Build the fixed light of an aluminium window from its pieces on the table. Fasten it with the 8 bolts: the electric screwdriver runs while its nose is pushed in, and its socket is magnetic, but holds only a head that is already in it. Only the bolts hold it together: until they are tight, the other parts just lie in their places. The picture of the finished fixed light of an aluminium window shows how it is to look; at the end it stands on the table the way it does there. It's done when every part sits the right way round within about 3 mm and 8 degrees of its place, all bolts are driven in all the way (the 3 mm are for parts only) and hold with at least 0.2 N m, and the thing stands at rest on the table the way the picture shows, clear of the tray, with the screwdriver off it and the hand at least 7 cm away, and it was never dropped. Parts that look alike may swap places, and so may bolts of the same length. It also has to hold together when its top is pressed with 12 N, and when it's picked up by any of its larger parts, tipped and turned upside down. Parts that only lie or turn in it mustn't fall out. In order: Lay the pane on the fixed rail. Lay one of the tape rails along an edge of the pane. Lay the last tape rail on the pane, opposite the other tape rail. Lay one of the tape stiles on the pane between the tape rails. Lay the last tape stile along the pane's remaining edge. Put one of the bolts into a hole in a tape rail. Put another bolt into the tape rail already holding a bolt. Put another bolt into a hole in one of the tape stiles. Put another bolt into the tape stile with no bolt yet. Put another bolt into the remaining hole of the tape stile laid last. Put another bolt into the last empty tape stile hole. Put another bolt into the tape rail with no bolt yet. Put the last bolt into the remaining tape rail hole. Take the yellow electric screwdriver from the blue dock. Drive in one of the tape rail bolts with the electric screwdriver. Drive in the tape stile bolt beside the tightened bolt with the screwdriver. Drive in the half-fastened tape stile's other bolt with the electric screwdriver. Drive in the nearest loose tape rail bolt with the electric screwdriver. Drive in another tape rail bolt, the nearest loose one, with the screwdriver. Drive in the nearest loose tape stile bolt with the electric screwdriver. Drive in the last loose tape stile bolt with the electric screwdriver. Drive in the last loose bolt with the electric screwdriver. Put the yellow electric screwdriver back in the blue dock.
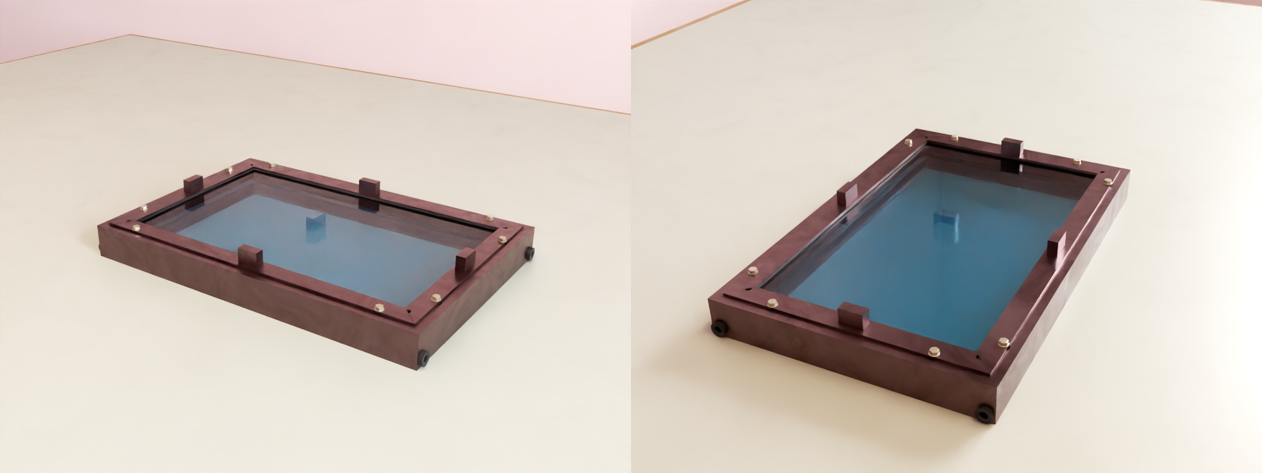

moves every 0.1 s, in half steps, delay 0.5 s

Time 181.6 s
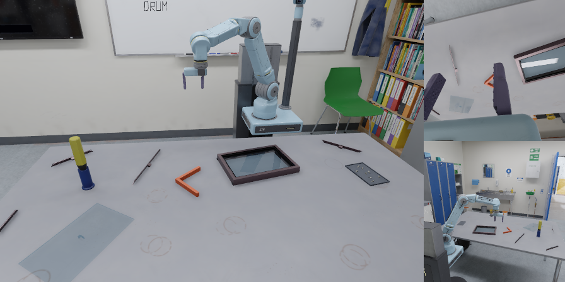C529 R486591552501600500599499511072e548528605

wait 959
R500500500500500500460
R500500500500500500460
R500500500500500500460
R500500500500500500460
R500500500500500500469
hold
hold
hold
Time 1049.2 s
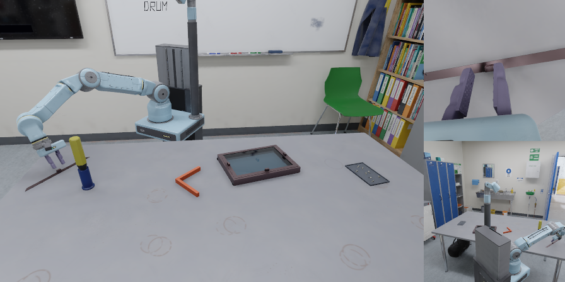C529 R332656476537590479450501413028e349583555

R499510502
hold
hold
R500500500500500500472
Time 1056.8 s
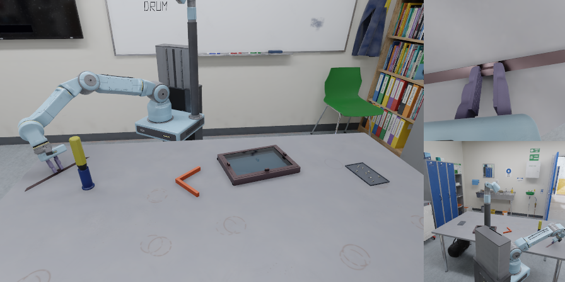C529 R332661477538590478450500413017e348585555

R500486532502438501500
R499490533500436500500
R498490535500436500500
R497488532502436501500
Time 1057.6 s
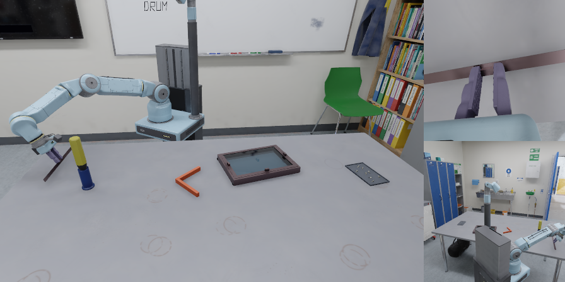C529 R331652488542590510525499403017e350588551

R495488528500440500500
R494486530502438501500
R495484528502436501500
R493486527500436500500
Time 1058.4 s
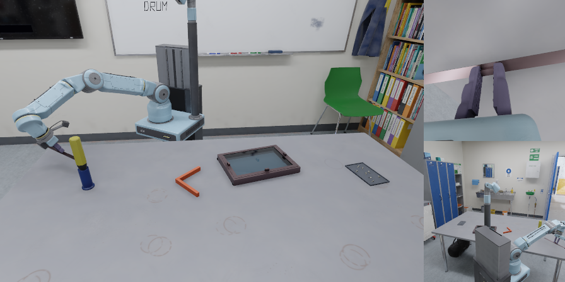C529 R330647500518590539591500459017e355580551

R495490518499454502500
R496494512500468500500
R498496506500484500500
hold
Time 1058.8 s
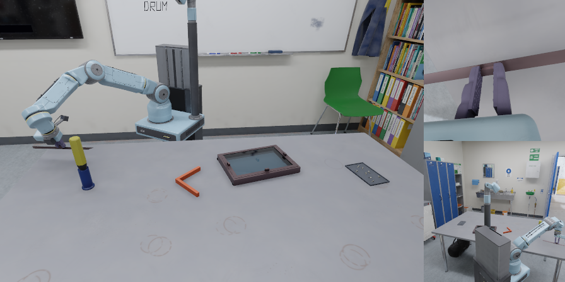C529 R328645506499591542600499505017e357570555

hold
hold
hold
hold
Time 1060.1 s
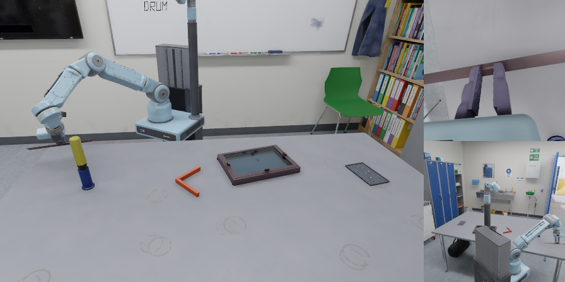C529 R328643508487591540595500530017e358564559

B481531500
B478535500
B475539500
B473542500
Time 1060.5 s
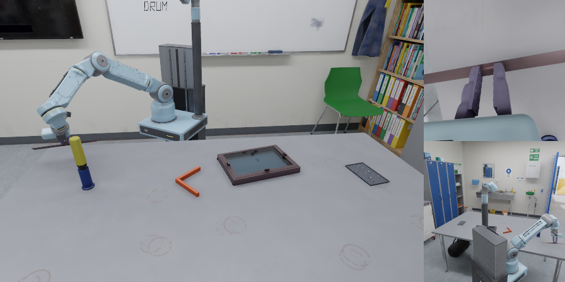C529 R338643509487591540595500530017e368564560

B471545500
B470548501
B468551501
B466553500
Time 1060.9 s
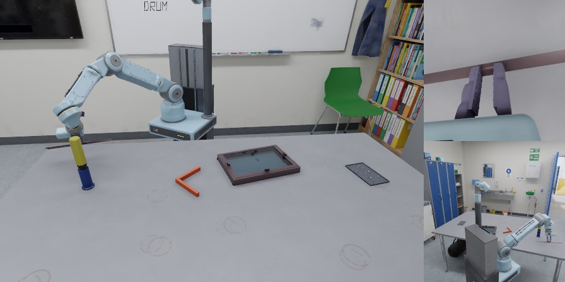C529 R355643511487591540595500530017e386564562

B464557500
B463558500
B462559500
B462561500
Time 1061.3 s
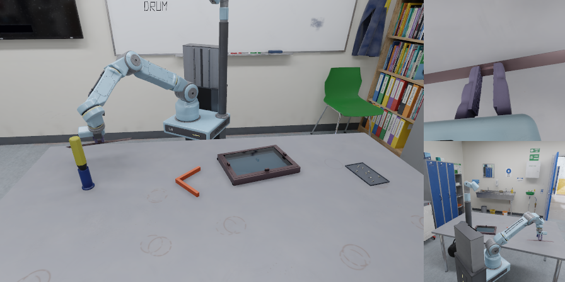C529 R380643513487591540595500530017e410564564

B462561500
B461562500
B461562500
B460562500
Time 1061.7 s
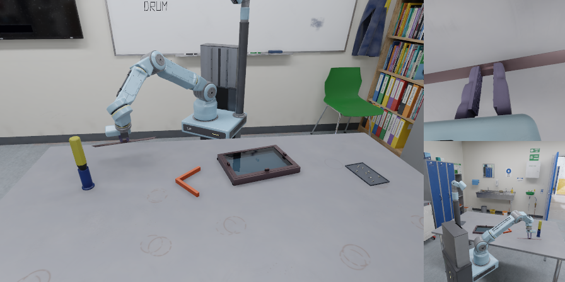C529 R406643516487591540595500530017e440564567

B460562500
B461562500
B462561500
B463558501
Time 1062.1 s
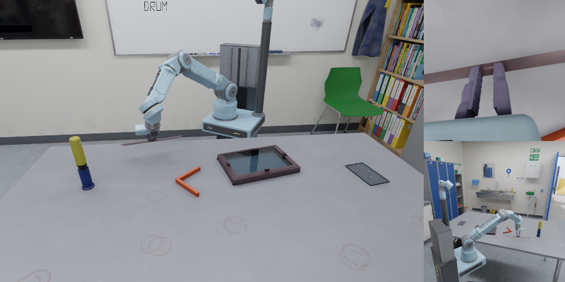C529 R442643519487591540595500530017e472564569

B464556501
B466555500
B468552500
B469549500
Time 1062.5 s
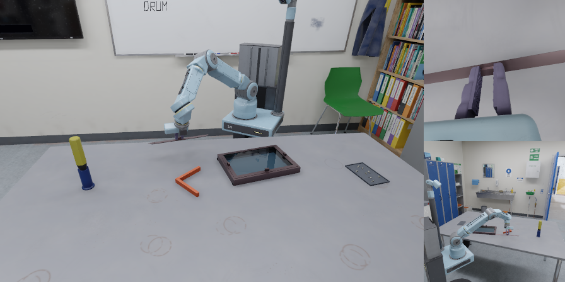C529 R474643522487591540595500530017e504564572

B470546500
B473543500
B475540500
B477536500
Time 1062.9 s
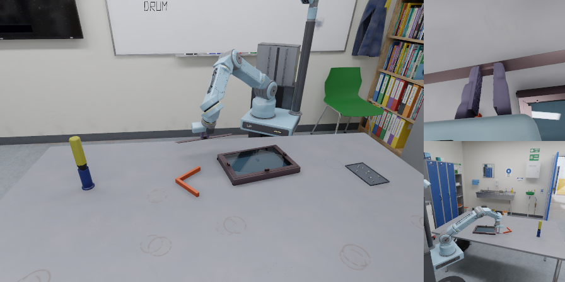C529 R502643524487591540595500530017e532564575

B480532500
B483528500
B486523500
B488519500
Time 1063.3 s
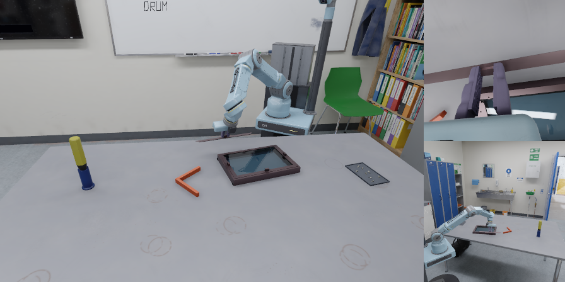C529 R523643526487591540595500530017e555564577

B490515500
B493510500
B497505500
hold
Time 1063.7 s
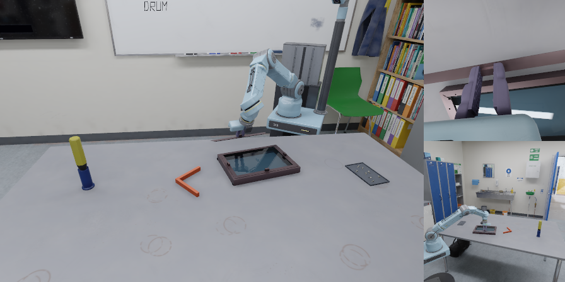C529 R538643527487591540595500530017e570564578

hold
hold
hold
hold
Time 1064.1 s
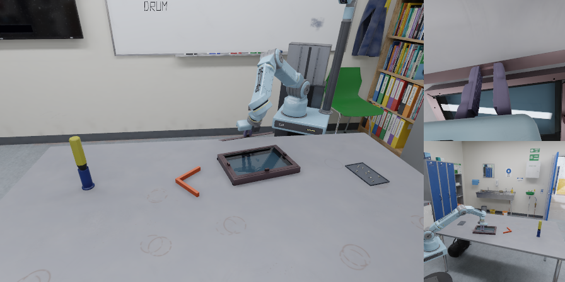C529 R545643528487591540595500530017e575564579

hold
hold
hold
hold
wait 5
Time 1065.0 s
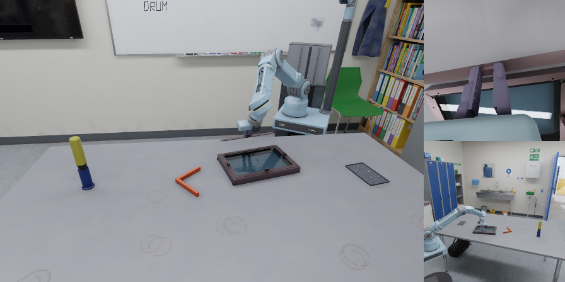C529 R545643528487591540595500530017e575564579

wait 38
R501500498
R500504486
R501510471
R502518452
R501520442
R502520445
R502516460
R499508480
hold
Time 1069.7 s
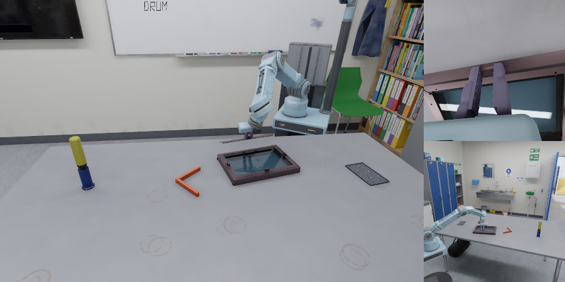C529 R546645522487591540595500530017e577569574

R500500500
hold
hold
hold
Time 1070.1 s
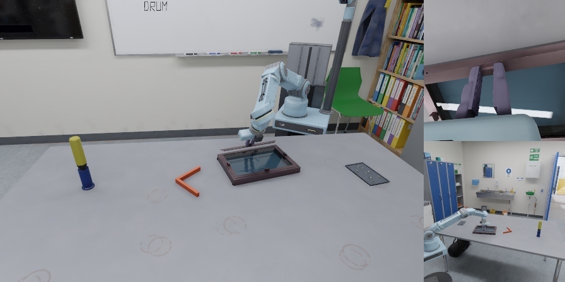C529 R546648513487591540595500530017e579578566

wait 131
R500504500
R499514502
R499522504502502501500
R499522504
R499516502
R499512502
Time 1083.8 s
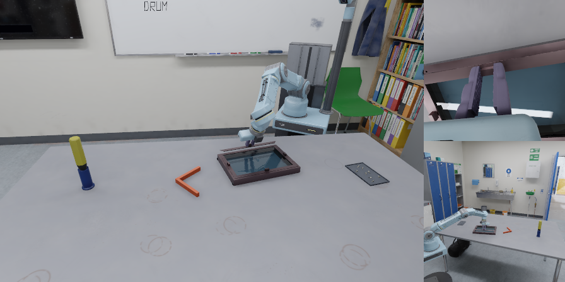C529 R546649513487591540595500530017e579578566

R499508502
R500506500
R500504500
R501504498
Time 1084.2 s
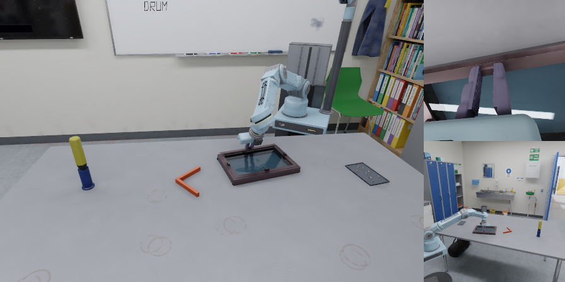C529 R545653514487590541596500530017e578580566

hold
hold
R500504500500500500500
hold
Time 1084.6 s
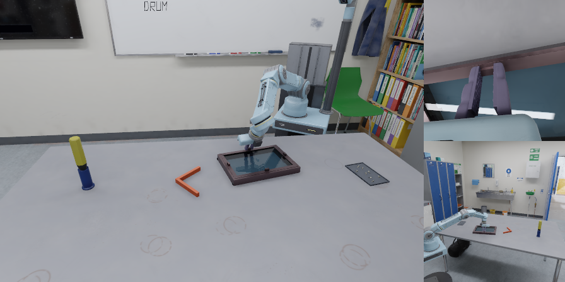C529 R545654514487590541596500530017e578581566

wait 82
R501504498
R502504497
hold
R502504497
hold
R501504496
hold
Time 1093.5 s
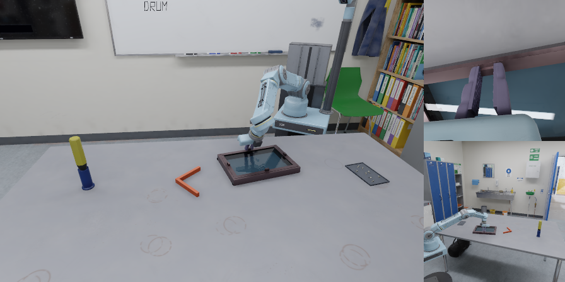C529 R546654514487590541596500530017e578581565

R501504498
hold
hold
R500504500
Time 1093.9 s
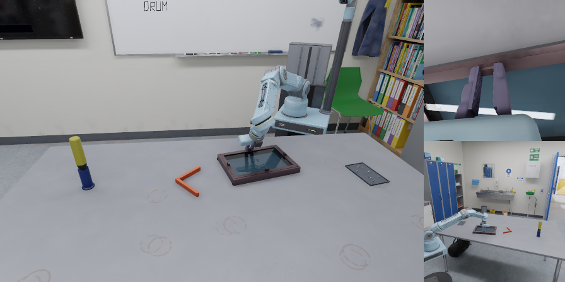C529 R546654513487590541596500529017e579582565

hold
R499504502
hold
hold
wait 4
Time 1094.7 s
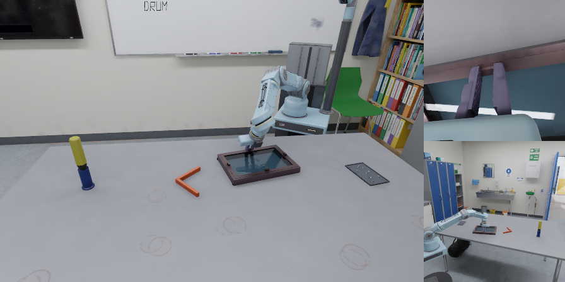C529 R546654513487590541596500529017e579582565

hold
hold
hold
hold
hold
hold
hold
hold
hold
hold
hold
hold
hold
hold
hold
hold
hold
hold
hold
hold
hold
hold
hold
hold
hold
hold
hold
hold
hold
hold
hold
hold
hold
hold
hold
hold
hold
R500504500
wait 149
R502504501
hold
R503504502
hold
hold
R499504502
hold
hold
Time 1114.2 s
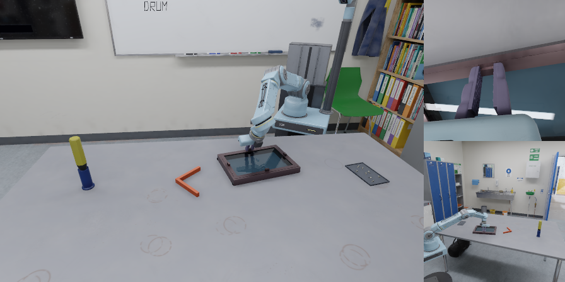C529 R546654513487590541595500530017e579581565

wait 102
R497504500
hold
R497502500
hold
hold
hold
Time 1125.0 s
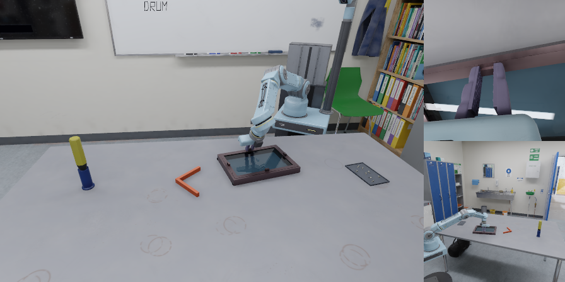C529 R546654513487590541596500530017e579581565

R499504502
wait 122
R502504501
R502504501500500500515
R502504501500500500509
hold
hold
hold
hold
R500502500
hold
R500498500
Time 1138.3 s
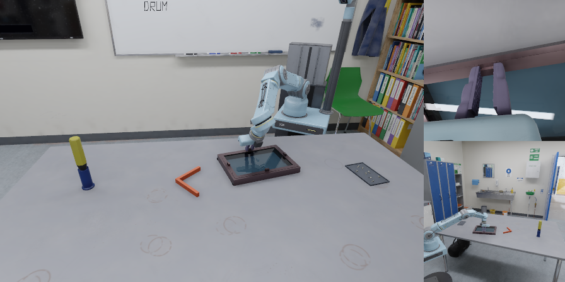C529 R546654514487590541595500530017e579581565

R503496500
R503492500
R503488500
R502488501
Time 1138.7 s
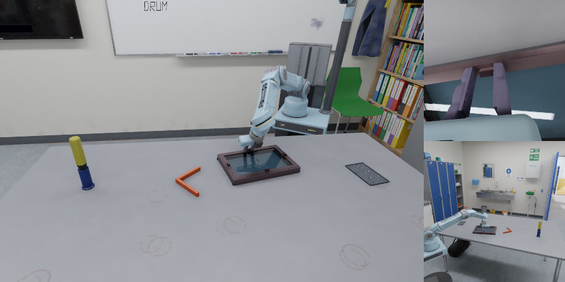C529 R546655514487590541595500530026e579581565

R502490501
R500488500
R498486499
R498482499
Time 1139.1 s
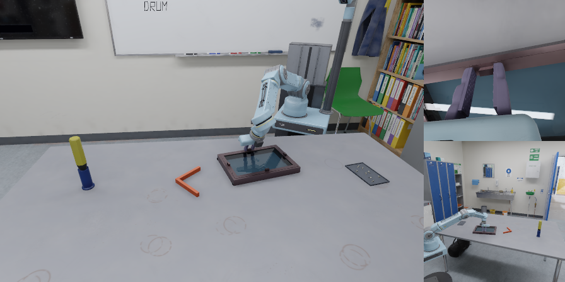C529 R547654514487590541595500530026e579580565

R500478500
R500478500
R500482500
R500490500
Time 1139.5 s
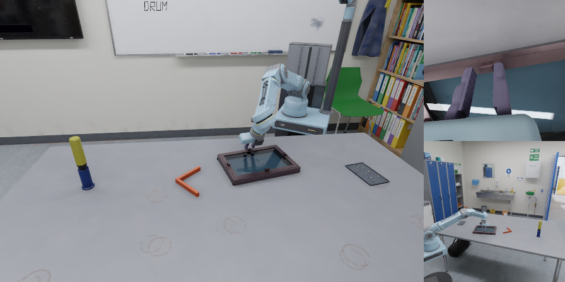C529 R547651514487590541595500530026e580579566

R500494500
hold
hold
hold
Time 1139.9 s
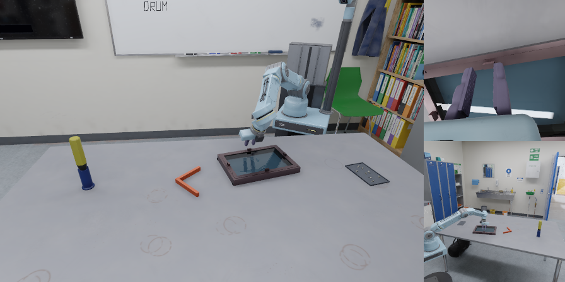C529 R547647514487590541595500530026e580577566

hold
hold
hold
B500500501
B500500507
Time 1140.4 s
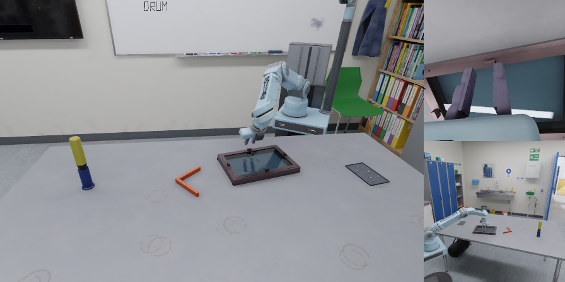C529 R547646514487590541595500530026e581576566

B500500519
B500500533
B500500546
B500500557
B500500565
B500500571
B500500574
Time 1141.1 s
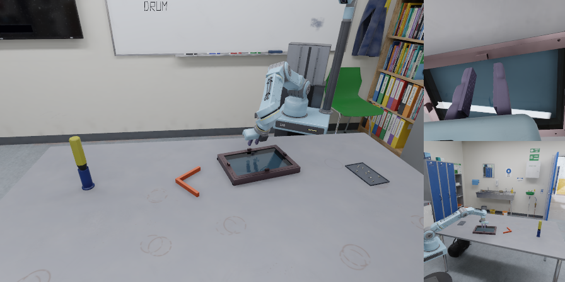C529 R554646509485590540594500535026e585576563

B500500574
B500500572
B500500567
B500500559
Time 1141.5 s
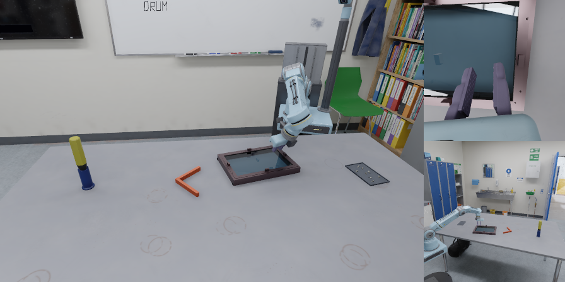C529 R584646494477590536585500552026e604576554

B500500550
B500500539
B500500525
B500500512
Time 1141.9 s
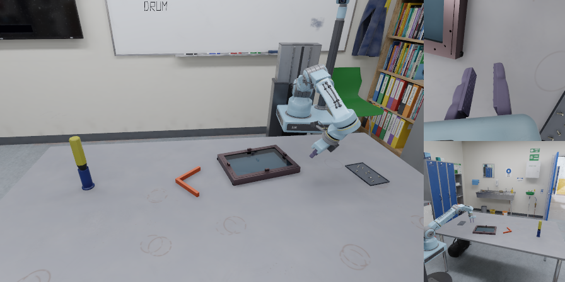C529 R624646485469590530570500571026e627576548

hold
hold
hold
hold
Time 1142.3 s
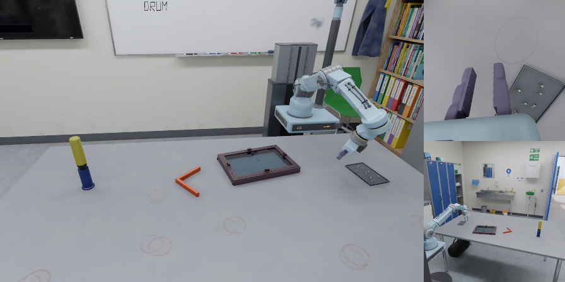C529 R641646484466590527563500578026e640576546

hold
hold
hold
hold
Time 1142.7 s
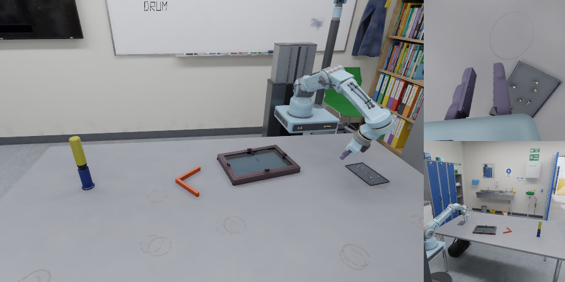C529 R641646484466590527563500578026e640576546

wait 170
R500500500500500500486
R502502499496506501500
R506504498490514502500
R511506496484528504500
R516508496476542505500
R519512495472548506500
R517510494472550504500
R517512494474550504500
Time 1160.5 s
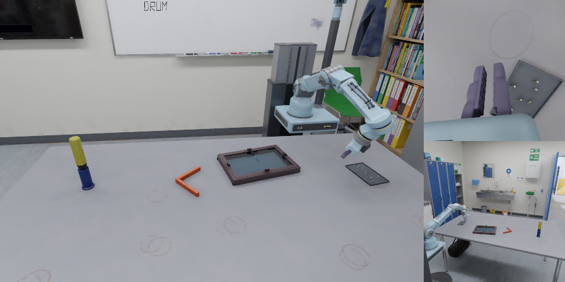C529 R642646484467591525566503575012e640576547

R518510495475552503500
R519510495475552501500
R518510495474550499500e493492505
R517510494474552499500
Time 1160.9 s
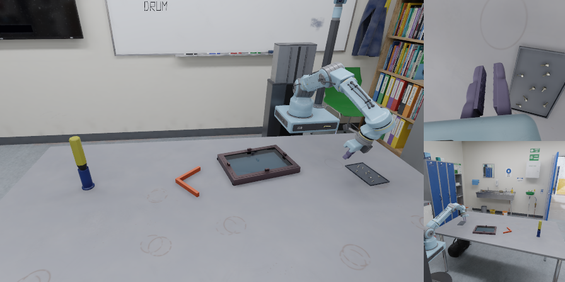C529 R646648482471594518587518546012e640574548

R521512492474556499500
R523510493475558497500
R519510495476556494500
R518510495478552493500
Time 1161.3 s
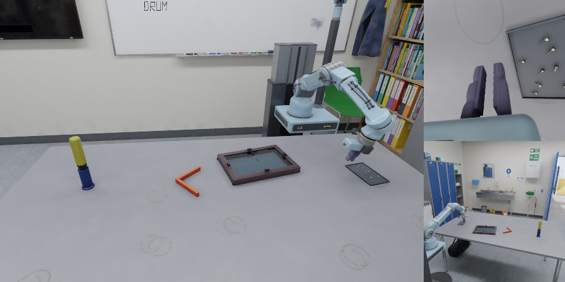C529 R650650481475596510597524505012e640572549

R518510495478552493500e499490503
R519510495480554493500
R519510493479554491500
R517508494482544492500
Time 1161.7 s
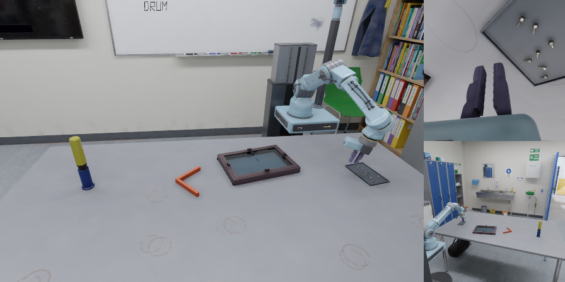C529 R654653480480598502590519460012e641570550

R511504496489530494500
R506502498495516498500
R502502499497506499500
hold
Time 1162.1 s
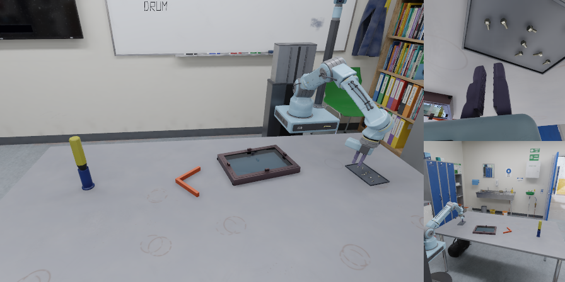C529 R658656478485599493564504423012e642568551

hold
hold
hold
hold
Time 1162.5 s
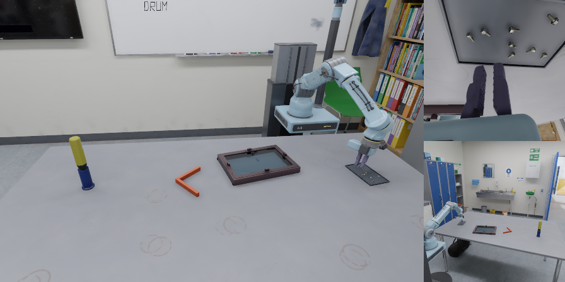C529 R660656478486598490556500417012e643567551

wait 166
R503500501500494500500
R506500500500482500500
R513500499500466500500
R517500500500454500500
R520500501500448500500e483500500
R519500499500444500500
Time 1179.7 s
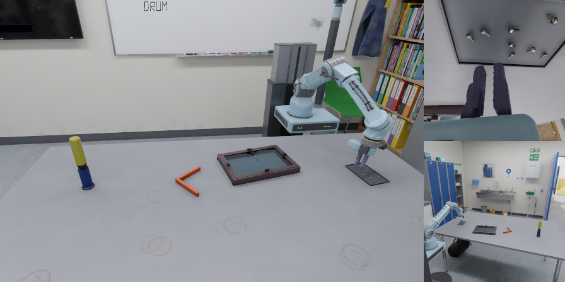C529 R659656478486599490556500417012e642567551

R519500499500442500500
R523500500500440500500
R523500500500440500500
R523500500500440500500
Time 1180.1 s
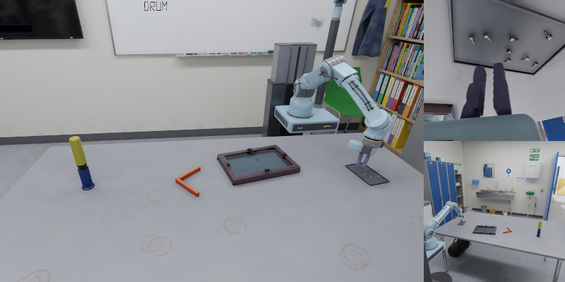C529 R663656478489599487577500436012e640567551

R520500501500450500500
R513500499500466500500
R508500499500482500500
hold
